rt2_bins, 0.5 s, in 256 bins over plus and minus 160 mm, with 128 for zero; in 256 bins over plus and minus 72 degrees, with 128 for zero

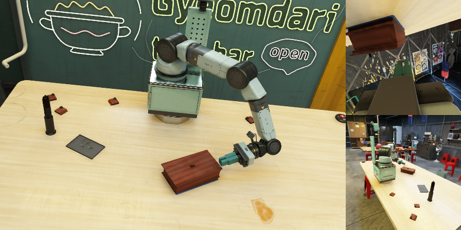R 439 219 873, 40 -90 -16, 92 40 -1, 6. Camera 1511 -35 1917, -79 2 -61, -4 99 9

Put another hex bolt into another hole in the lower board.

0 128 128 122 128 128 128 255
